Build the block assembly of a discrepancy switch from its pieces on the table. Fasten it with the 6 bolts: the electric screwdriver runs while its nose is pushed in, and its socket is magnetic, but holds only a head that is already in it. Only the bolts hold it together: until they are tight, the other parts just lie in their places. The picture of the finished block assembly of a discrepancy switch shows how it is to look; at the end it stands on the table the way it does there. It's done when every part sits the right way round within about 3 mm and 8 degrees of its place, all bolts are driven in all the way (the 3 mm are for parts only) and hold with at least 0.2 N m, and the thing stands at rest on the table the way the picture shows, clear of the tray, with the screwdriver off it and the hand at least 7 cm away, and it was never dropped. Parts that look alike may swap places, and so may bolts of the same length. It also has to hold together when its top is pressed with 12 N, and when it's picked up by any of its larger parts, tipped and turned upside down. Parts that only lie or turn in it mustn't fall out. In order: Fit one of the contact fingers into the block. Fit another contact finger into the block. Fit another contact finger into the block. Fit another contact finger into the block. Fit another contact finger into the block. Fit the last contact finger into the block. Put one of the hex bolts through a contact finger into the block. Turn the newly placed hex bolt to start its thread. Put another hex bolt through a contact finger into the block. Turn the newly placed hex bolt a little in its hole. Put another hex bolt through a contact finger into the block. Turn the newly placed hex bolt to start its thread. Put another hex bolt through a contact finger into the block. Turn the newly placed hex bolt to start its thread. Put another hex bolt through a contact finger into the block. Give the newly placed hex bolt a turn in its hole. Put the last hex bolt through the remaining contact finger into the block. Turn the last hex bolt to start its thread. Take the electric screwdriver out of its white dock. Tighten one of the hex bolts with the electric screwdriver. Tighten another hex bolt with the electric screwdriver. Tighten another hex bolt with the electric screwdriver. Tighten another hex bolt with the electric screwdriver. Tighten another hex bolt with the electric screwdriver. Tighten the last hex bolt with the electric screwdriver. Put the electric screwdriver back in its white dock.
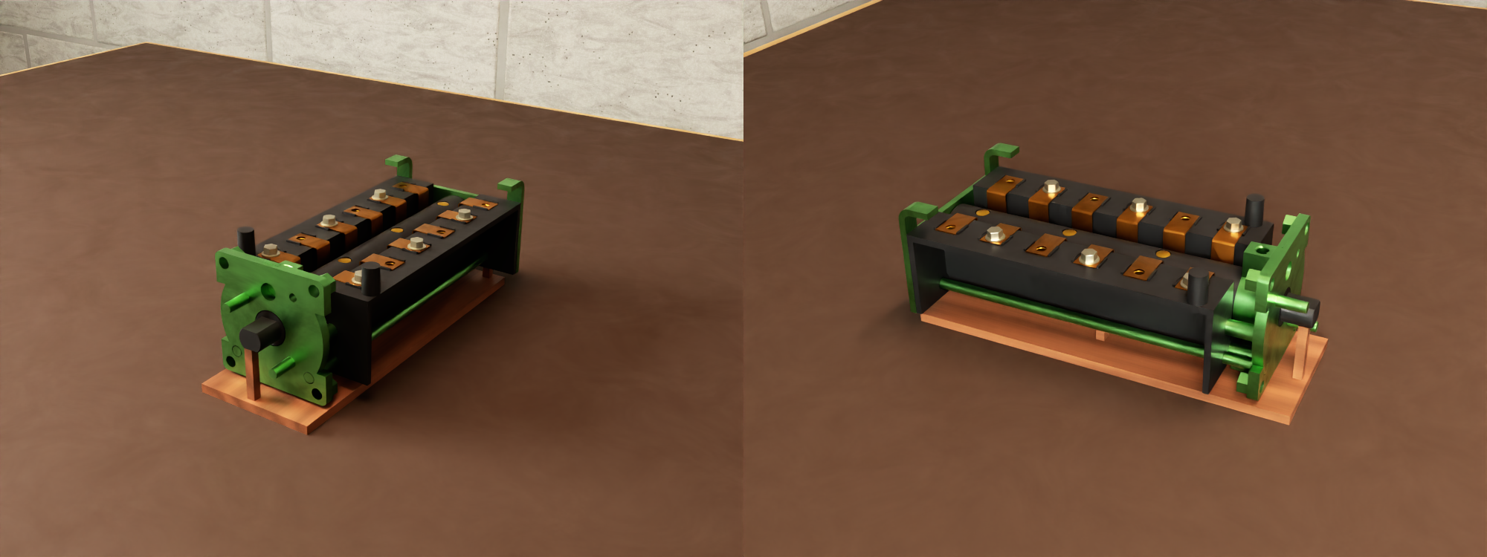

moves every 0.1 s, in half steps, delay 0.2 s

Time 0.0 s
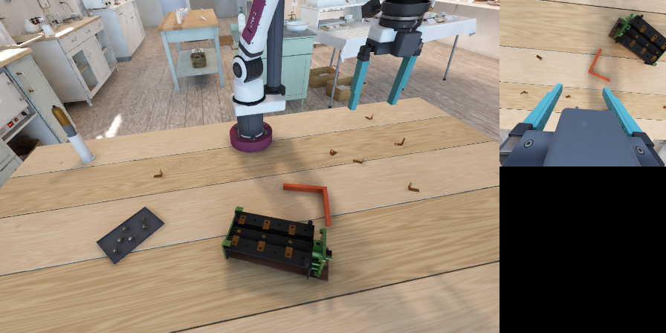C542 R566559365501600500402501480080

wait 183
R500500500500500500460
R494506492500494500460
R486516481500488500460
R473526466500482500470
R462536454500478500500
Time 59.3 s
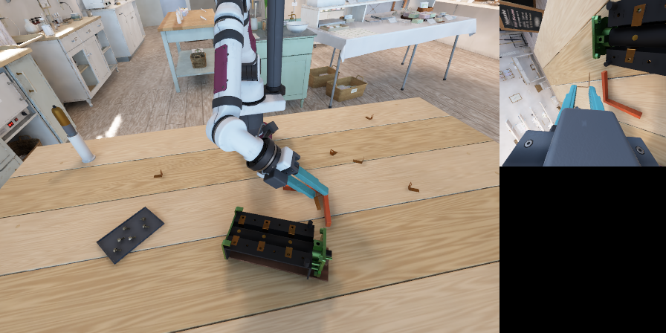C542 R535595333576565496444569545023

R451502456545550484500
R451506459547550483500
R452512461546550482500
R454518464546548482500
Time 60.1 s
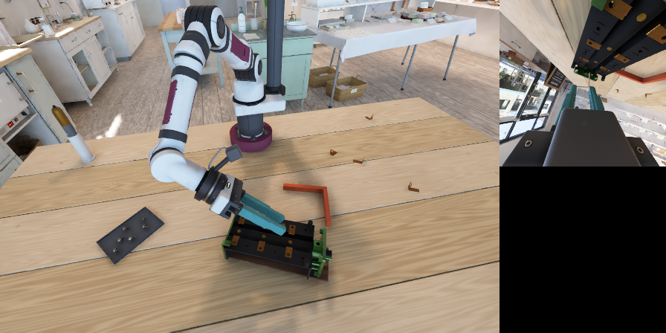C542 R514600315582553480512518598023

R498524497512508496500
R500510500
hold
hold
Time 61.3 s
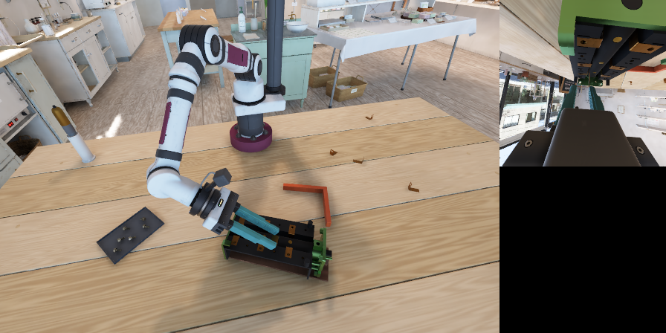C542 R512606313583551478524502597023

R500524497
R499524496
R499518496
R499514496
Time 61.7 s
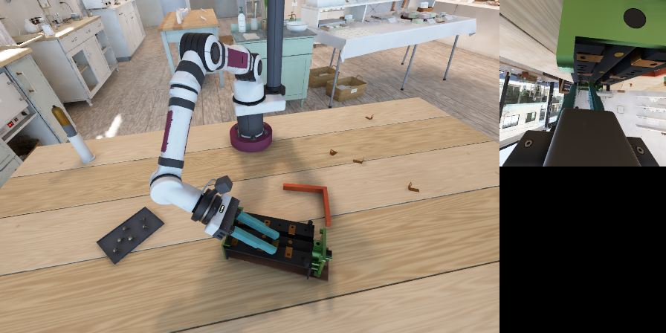C542 R512612313583551478524502597023

R499508498
R500504500
R500504500
hold
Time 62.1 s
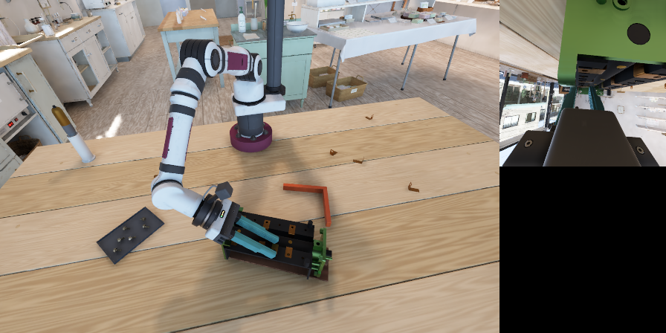C542 R512614312583551478524502597023

hold
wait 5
R500502500499500498515
R500502500499500498504
hold
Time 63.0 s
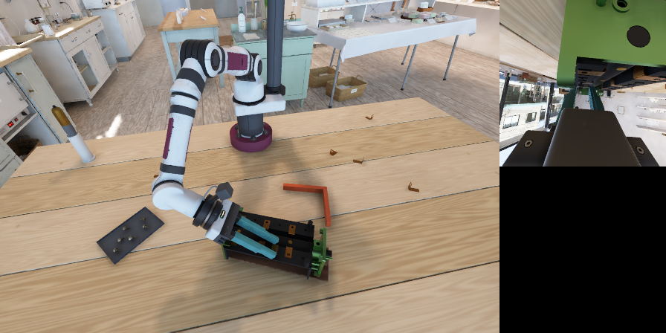C542 R512614312583551478524502597025

R500500500500500500494
hold
hold
R500500500500500500496
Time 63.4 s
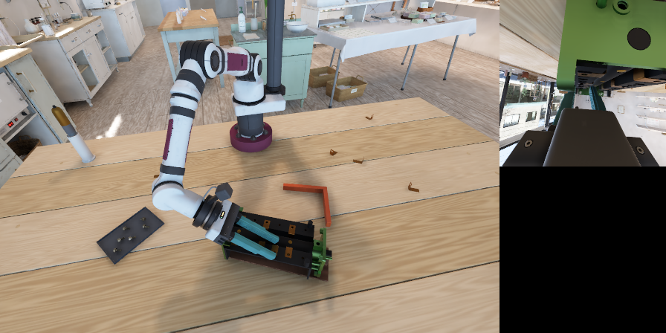C542 R512614312584550478524502597031

hold
hold
hold
hold
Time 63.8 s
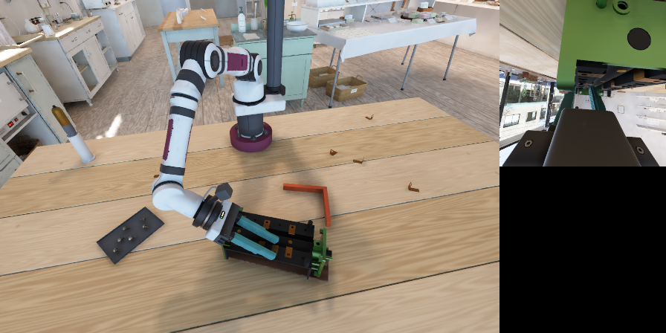C542 R512614312584550478524502597027

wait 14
R500496500
R500490500
R498484501
R498476501500500500494
R500474500493496507500
